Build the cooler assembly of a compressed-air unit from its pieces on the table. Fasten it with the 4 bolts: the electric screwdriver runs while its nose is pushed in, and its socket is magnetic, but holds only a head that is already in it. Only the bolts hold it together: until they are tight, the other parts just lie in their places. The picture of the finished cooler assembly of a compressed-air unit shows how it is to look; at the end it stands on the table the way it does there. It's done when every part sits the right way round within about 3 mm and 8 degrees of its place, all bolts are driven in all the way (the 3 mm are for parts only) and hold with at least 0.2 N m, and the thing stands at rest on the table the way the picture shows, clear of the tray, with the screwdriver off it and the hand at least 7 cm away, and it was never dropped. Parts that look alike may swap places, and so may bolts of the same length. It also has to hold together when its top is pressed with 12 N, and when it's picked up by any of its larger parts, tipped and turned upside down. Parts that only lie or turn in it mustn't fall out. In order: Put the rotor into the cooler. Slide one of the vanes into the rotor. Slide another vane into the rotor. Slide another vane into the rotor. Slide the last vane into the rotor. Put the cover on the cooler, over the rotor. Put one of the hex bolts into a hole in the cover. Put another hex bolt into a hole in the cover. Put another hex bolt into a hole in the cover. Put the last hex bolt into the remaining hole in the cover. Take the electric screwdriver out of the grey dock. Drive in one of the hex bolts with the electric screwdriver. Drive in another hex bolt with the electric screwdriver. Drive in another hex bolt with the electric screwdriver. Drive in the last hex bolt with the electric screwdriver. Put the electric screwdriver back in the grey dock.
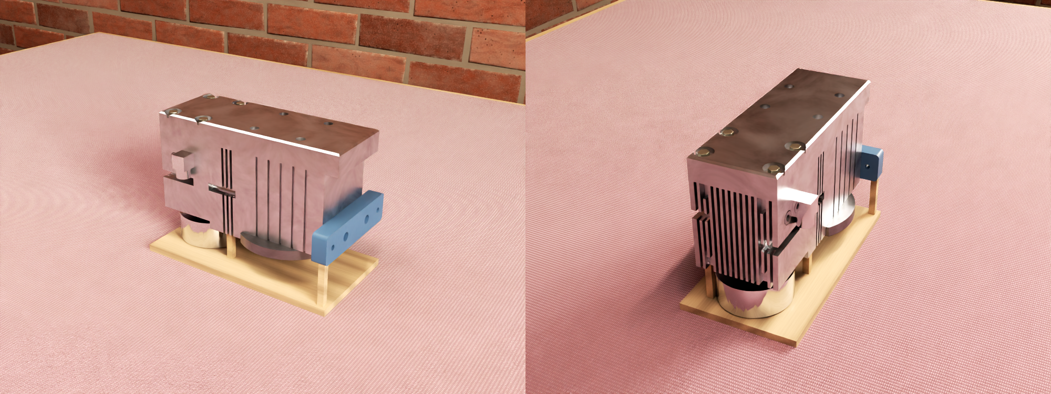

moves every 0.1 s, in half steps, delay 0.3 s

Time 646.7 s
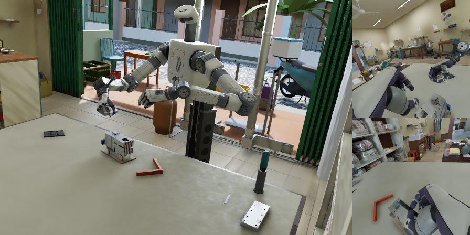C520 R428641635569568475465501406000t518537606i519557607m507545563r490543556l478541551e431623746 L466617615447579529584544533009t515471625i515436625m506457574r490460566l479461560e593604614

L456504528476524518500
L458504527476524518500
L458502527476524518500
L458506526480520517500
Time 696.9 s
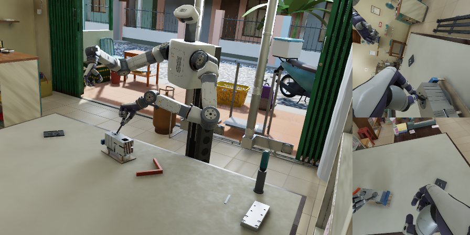C520 R392616687563573474430540441011t518528606i518565607m507544574r490540566l478539559e414605782 L439651636459584464575508435000t515462624i517449625m506455563r490457556l478458551e552627614

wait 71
L502502501
L502504501
hold
L500504500
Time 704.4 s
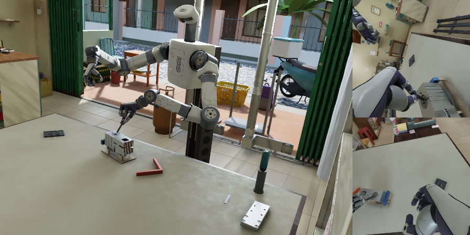C520 R392616687563573474430540441011t518528606i518565607m507544574r490540566l478539559e414605782 L439650636459584464575508434000t515462624i517449625m506455563r490457556l478458551e552626614

L500504500
L502506499
L502504499
L502504499
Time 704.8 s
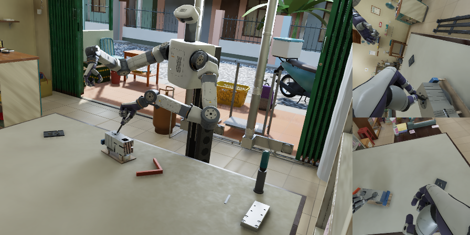C520 R392616687563573474430540441011t518528606i518565607m507544574r490540566l478539559e414605782 L439651636459584464575508435000t515462624i517449625m506455563r490457556l478458551e553627614

hold
hold
hold
hold
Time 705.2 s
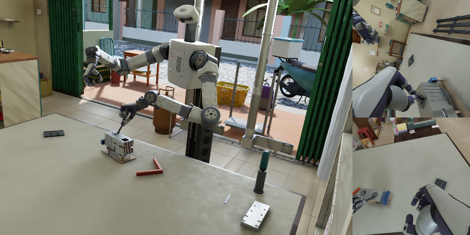C520 R392616687563573474430540441011t518528606i518565607m507544574r490540566l478539559e414605782 L440652636459584464575508435000t515462624i517449625m506455563r490457556l478458551e553627614

hold
hold
hold
hold
Li501507497
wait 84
Li501507497
hold
hold
hold
hold
hold
hold
hold
hold
hold
hold
hold
hold
hold
hold
hold
hold
hold
hold
hold
hold
hold
hold
hold
hold
hold
hold
hold
hold
hold
hold
hold
hold
hold
hold
hold
hold
hold
hold
hold
L497498497505496496500
L492496494512492490500
L489494493515492487500
L489494491517492486500
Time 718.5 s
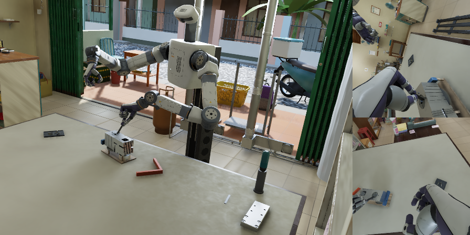C520 R392616687563573474430540441011t518528606i518565607m507544574r490540566l478539559e414605782 L440652636459584464575508435000t515462624i517449625m506455563r490457556l478458551e553627614

L491492490518494484500
L491494490519498481500
L491496490520500483500
L488498489518500484500
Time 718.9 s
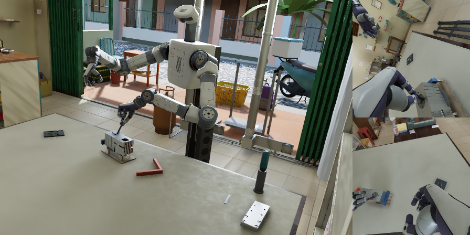C520 R392616687563573474430540441011t518528606i518565607m507544574r490540566l478539559e414605782 L438651635469591471580508440000t515462624i517449625m506455563r490457556l478458551e547626613

L488498489518500484500
L491498490516500485500
L490498488516500485500
L490500488516500485500
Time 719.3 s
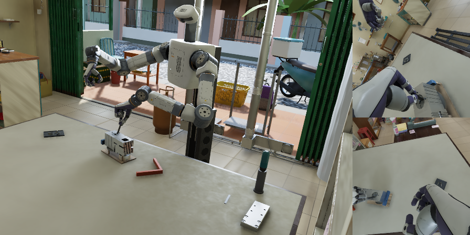C520 R392616687563573474430540441011t518528606i518565607m507544574r490540566l478539559e414605782 L437651634479596482581507441000t515462624i517449625m506455563r490457556l478458551e542624612

L490500488516500485500
L491502490516500485500
L490502488515500487500
L493506492511500488500
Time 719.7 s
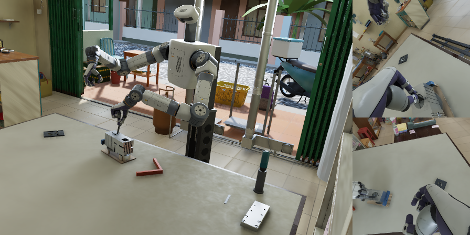C520 R392616687563573474430539441011t518528606i518565607m507544574r490540566l478539559e414605782 L435650632490599494581505442000t515462624i517449625m506455563r490457556l478458551e536622611

L494508495508500493500
L497510497505500496500
L499510496503498497500
L499510498
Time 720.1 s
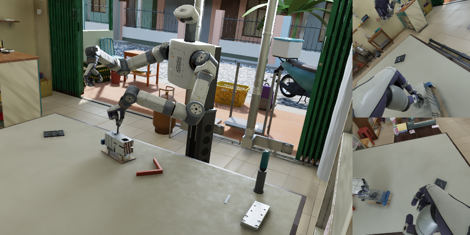C520 R392616687563573474430540441011t518528606i518565607m507544574r490540566l478539559e414605782 L433651630501600505582502442000t515462624i517449625m506455563r490457556l478458551e530621612

L498510499501500498500
L497512497503500497500
L497512497503500497500
L497512497503500497500
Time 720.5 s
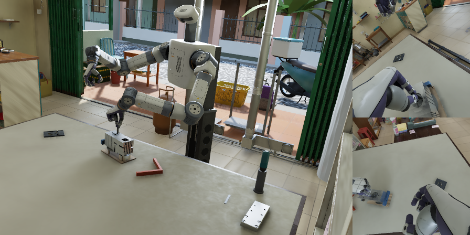C520 R392616687563573474430539441011t518528606i518565607m507544574r490540566l478539559e414605782 L433653630502600508582502443000t515462624i517449625m506455563r490457556l478458551e530621612

L497512497503500497500
L499512496503500497500
L499510498
L499510498501500498500
